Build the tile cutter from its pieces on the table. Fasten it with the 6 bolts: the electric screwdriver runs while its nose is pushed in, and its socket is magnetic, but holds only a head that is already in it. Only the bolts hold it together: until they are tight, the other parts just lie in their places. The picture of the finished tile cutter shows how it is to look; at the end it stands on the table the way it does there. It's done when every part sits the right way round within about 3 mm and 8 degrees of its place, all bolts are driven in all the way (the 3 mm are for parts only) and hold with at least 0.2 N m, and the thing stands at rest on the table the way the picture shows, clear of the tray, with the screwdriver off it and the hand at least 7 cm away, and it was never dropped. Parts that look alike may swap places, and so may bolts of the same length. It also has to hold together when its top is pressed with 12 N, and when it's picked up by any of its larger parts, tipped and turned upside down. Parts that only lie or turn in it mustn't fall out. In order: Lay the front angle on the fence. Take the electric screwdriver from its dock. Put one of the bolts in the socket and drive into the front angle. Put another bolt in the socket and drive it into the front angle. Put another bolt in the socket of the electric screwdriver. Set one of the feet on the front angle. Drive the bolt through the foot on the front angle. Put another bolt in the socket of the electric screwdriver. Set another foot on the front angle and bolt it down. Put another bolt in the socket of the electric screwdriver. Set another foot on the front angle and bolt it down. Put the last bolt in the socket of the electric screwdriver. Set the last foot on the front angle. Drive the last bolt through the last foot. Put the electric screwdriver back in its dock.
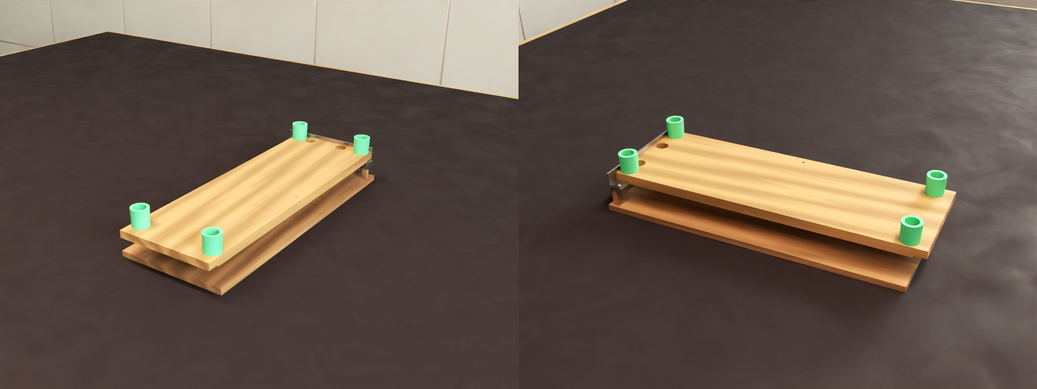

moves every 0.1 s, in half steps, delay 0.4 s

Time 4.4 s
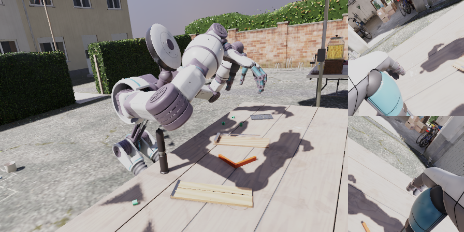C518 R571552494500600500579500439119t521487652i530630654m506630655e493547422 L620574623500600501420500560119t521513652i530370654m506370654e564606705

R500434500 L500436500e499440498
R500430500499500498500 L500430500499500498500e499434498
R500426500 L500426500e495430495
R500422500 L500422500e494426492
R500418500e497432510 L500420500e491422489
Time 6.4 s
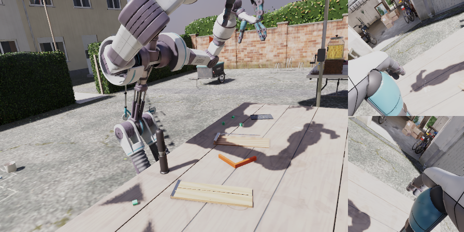C518 R570484494502600499579498439119t521487652i530630654m506630655e482481430 L619507624502600500420502561119t521513652i530370654m506370654e565537711

R502504501499502502500e472518542 Le474502481
Re476510535 Le481500486
Re481508526
Le491500494
L500502500
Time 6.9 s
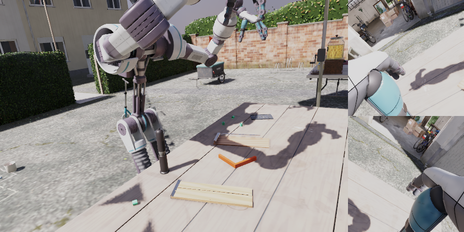C518 R571484493500600501580500439119t521487652i530630654m506630655e481483433 L620506623500600501420500561119t521514652i530370654m506370654e563534710

hold
hold
hold
R495494503
hold
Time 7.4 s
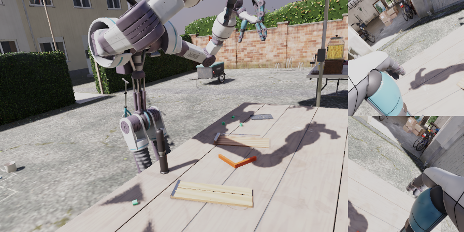C518 R571486494499600501579502439119t521487652i530630654m506630655e478485438 L619507623500600502420499561119t521514652i530370654m506370654e560534708

hold
hold
hold
hold
hold
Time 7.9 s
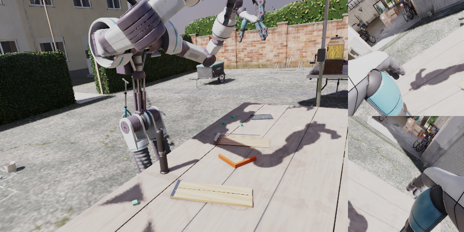C518 R571485494500600500579501439119t521487652i530630654m506630655e478485438 L619506623500600501420500561119t521514652i530370654m506370654e560534708

hold
hold
hold
hold
hold
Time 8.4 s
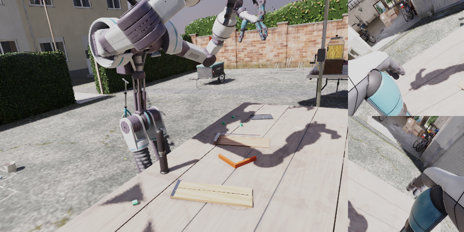C518 R571485493499600500579501439119t521487652i530630654m506630655e478485438 L619507623500600501420500561119t521514652i530370654m506370654e560534708

R500498500
hold
hold
hold
hold
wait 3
